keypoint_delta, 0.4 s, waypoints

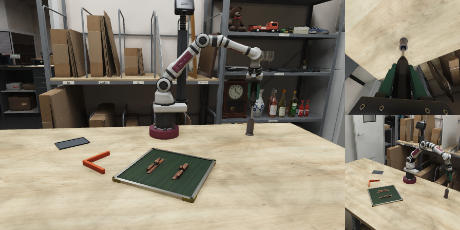R 461 228 1294, 14 96 26, -89 0 46, 33. Camera 1212, 0 25 97, 100 -2 0

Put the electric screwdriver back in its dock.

R500534500472500514528500485
